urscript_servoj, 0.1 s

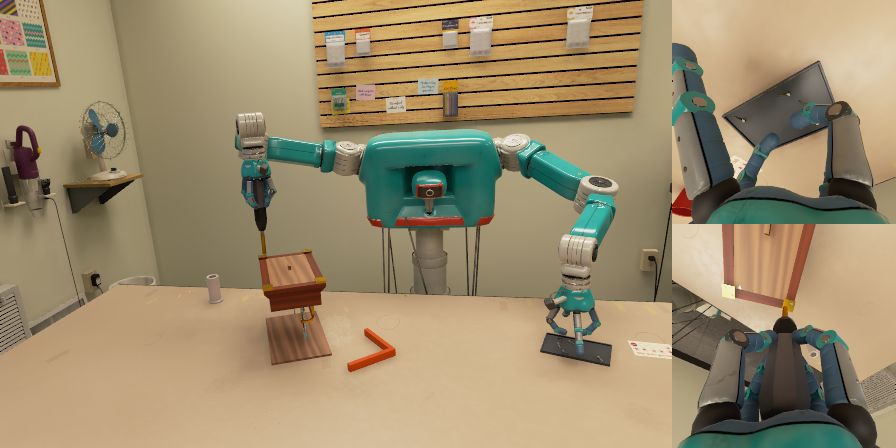R joints 73 90 -51 96 -77 105 -54, 421 -466 358, 0 0 -100, -18 -98 0, 25, tips 0 -19 122, 19 0 122, 0 19 123, -18 0 122. L joints 60 46 -63 66 -104 79 -67, 552 329 46, 0 0 -100, -11 -99 0, 21, tips 0 17 111, 96 0 109, 0 -17 111, -93 0 112. Torso joints 450. Base. Camera 1654 -11 643, -95 -19 -27, -17 98 -7
servoj([1.2715, 1.5724, -0.8845, 1.6670, -1.3397, 1.8361, -0.9396]) # right
rq_move(205) # right
set_thumb([0.000, -0.019, 0.122]) # right
set_index([0.019, 0.000, 0.122]) # right
set_middle([0.000, 0.019, 0.123]) # right
set_ring([-0.018, 0.000, 0.122]) # right
servoj([1.0436, 0.8077, -1.1075, 1.1487, -1.8090, 1.3750, -1.1616]) # left
rq_move(212) # left
set_thumb([0.000, 0.017, 0.111]) # left
set_index([0.096, 0.000, 0.109]) # left
set_middle([0.000, -0.017, 0.111]) # left
set_ring([-0.093, 0.000, 0.112]) # left
set_torso([0.450])
set_base([0.000, 0.000, 0.0000])

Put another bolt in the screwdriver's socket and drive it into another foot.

servoj([1.2641, 1.5724, -0.8876, 1.6673, -1.3404, 1.8295, -0.9433]) # right
rq_move(235) # right
set_thumb([0.001, 0.005, 0.107]) # right
set_index([-0.015, -0.003, 0.098]) # right
set_middle([0.004, -0.015, 0.099]) # right
set_ring([0.011, -0.003, 0.103]) # right
rq_move(213) # left
set_thumb([0.000, 0.017, 0.112]) # left
set_ring([-0.096, 0.000, 0.108]) # left
set_base([0.000, 0.000, 0.0001])
